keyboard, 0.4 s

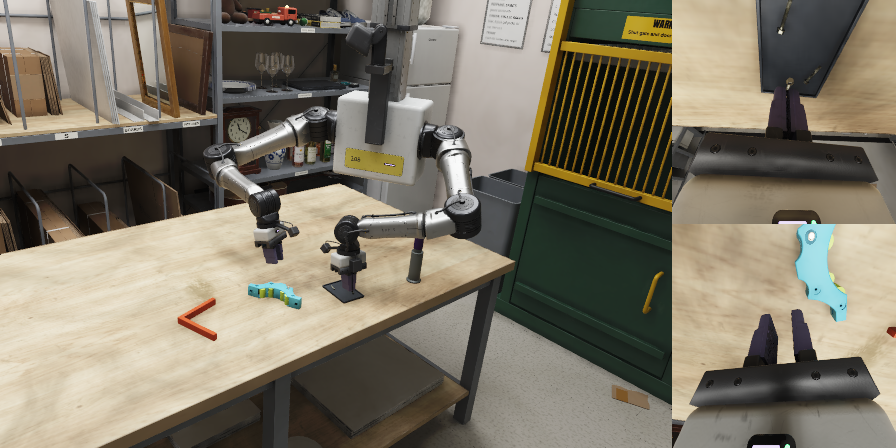R -135 737 1445, 20 98 -10, -45 1 -89, 20. L 93 789 1397, 9 99 -12, 85 -1 53, 2. Base. Camera 834, 3 39 92, 100 -7 0

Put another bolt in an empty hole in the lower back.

R> d96 f5 s3 k7 q4 l14 L> d6 r1 w11 i15 q20 j15 x2
